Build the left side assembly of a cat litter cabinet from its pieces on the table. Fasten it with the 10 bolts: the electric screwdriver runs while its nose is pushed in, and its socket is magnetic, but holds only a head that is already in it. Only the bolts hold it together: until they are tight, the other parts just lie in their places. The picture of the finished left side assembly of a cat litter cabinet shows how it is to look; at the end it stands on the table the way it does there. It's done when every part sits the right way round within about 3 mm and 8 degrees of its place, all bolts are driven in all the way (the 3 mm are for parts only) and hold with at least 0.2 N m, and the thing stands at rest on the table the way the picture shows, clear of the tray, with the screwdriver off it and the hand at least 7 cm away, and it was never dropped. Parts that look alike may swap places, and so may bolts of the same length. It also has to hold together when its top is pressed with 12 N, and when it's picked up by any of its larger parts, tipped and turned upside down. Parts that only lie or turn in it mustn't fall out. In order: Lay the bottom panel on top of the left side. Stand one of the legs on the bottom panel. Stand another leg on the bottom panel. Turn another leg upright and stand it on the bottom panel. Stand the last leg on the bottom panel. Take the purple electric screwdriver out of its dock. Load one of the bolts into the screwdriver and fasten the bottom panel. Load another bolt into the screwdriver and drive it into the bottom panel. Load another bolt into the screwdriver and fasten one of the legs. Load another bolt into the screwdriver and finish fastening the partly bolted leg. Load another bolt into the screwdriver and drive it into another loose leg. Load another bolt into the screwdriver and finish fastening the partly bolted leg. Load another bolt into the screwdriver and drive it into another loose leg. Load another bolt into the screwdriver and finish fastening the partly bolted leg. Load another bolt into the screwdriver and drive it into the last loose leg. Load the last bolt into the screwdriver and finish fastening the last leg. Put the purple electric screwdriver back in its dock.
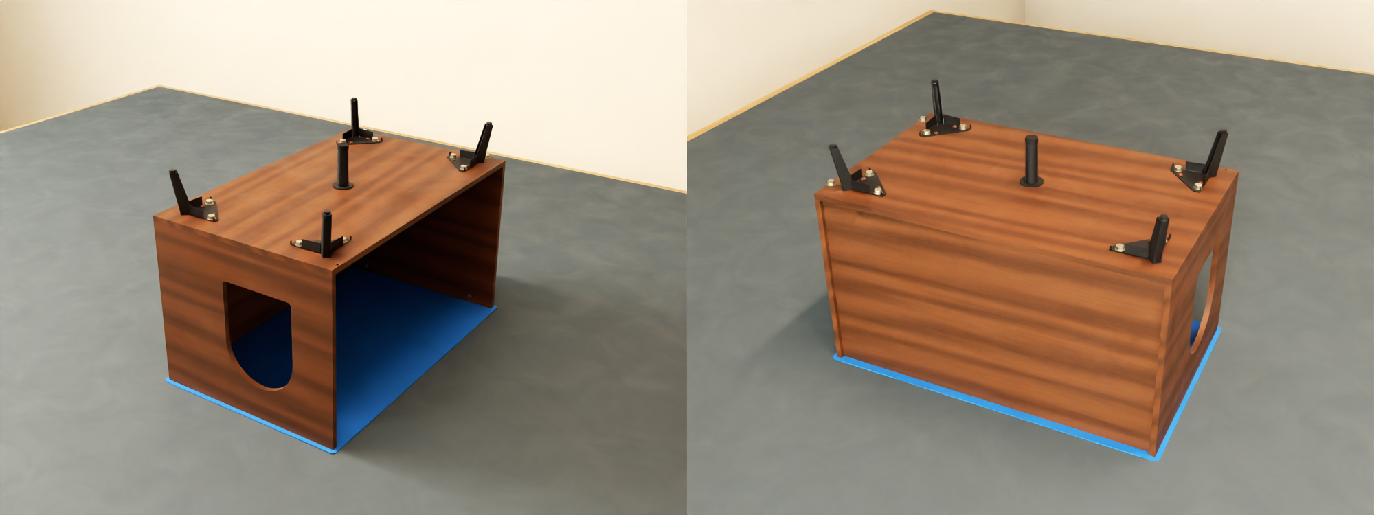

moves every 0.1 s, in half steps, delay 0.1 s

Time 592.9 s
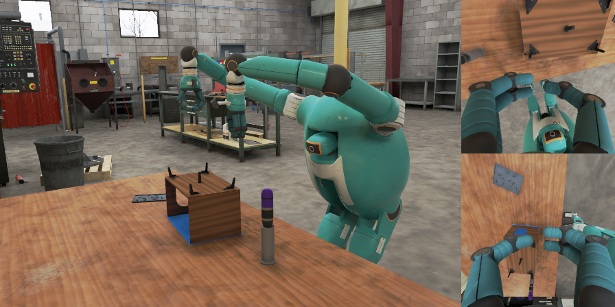C512 R455542687499600497585503553014t500484629i512515630m488515631e501514739 L500554587495599515469484594014t500516629i512485630m488485630e573509557

R493488497502500499500e510482482 L499490498502500499500e508496557
R493506497502500496500e506500480 L498508497503500498500e503514548
R496516498e501514480 L497518495e499526539
Le510506534
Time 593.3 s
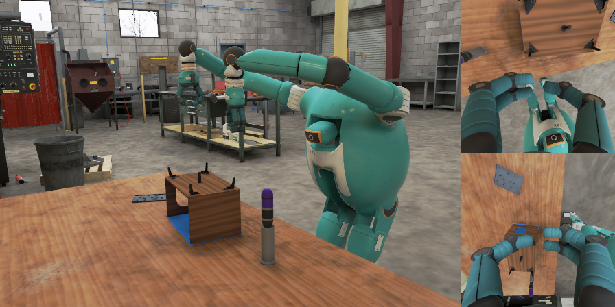C512 R454539687501600498585500553014t500484629i512515630m488515631e501510736 L499552587499599517469483594014t500516629i512485630m488485630e572507563

Re506502494
hold
hold
hold
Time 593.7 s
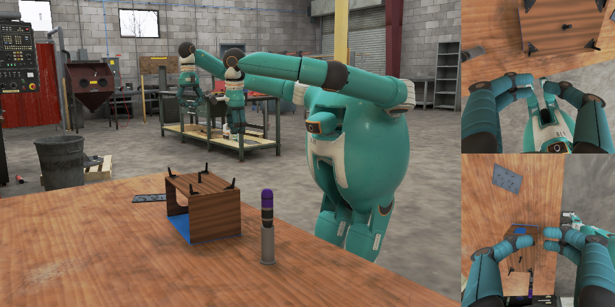C512 R454540687502600498585499553014t500484629i512515630m488515631e503511735 L499552587498598518469482593014t500516629i512485630m488485630e573509568

hold
Lt500502503i500497503m500498503
Lt500514513i500485512m500486512
Lt500533518i500464518m500464518
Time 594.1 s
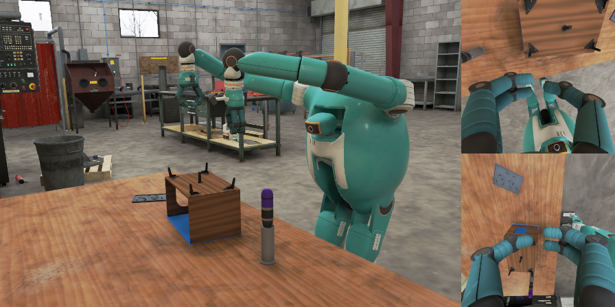C512 R454539687501600498585500553014t500484629i512515630m488515631e503510735 L499551587497598517469483594015t500516630i512485631m488484631e573508567

Lt500548513i500452513m500452513
Lt500541505i500457504m500457504
Lt500525499i500475498m500475498
R500498500 Lt500513497i500488497m500488497
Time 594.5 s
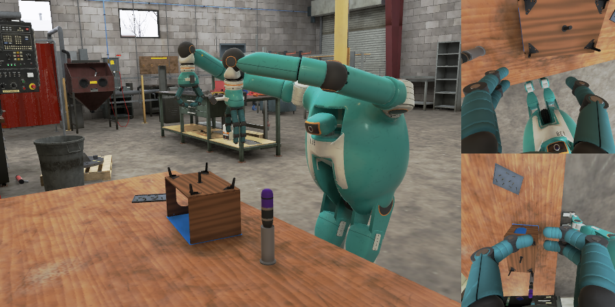C512 R454539687501600498585500553014t500484629i512515630m488515631e503510735 L499551587497598517469483594107t500562648i512438649m488438649e573508567

Lm500496499
hold
Li500499500
Lt500501500
